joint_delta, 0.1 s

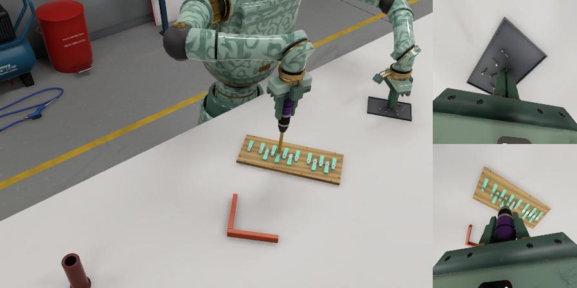R joints 119 52 -100 102 137 -111 98, 519 -265 942, -2 1 -100, 21 98 0, 33. L joints 89 39 -87 88 106 -102 140, 573 226 776, 3 6 -100, -85 52 0, 2. Torso joints 214. Base. Camera 1151 -998 1704, -58 45 -68, 61 79 1

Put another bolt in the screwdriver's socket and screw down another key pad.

R495502500502494504498490 L507502500505509493505498 B500500500
